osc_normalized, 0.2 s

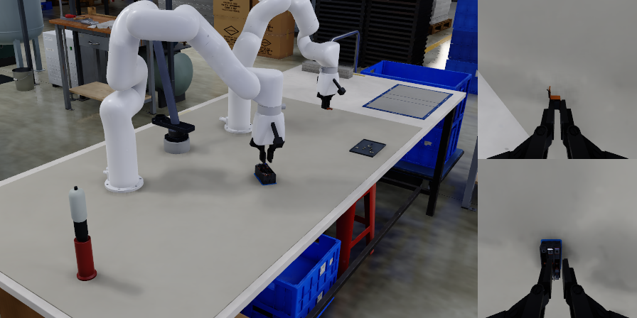R 433 -43 109, -2 0 -100, -61 -80 1, 15. L 262 742 50, 0 0 -100, -35 -94 0, 8. Camera 1234 -1352 788, -52 75 -41, 82 58 2

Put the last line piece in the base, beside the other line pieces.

[0.000, 0.000, 0.000, 0.000, 0.000, 0.000, 0.67, 0.001, 0.005, 0.078, 0.000, 0.000, 0.000, 1.00]
